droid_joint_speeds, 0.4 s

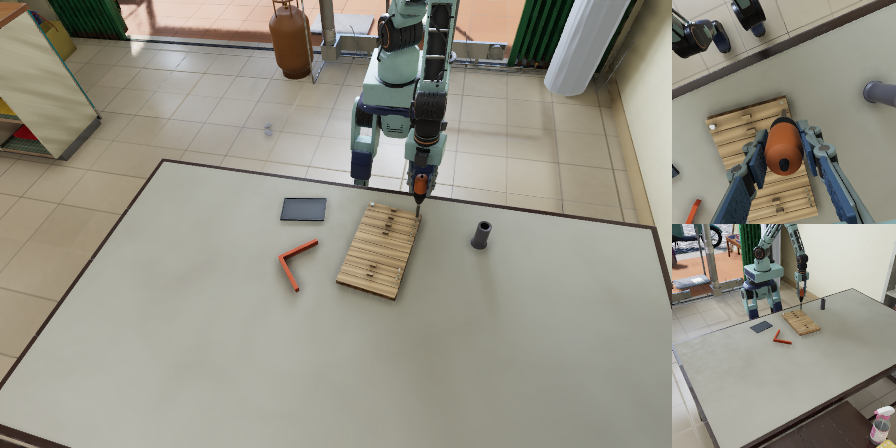R joints -34 28 -20 122 18 33 9, 415 126 169, 0 2 -100, 14 99 2, 37. Torso joints 408. Base. Camera 1201 130 1025, -57 -20 -80, -23 97 -8

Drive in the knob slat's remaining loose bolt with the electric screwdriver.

[0.00, 0.03, 0.01, 0.00, 0.01, -0.04, 0.00, 0.80, 0.000, 0.000, 0.000, 0.000]
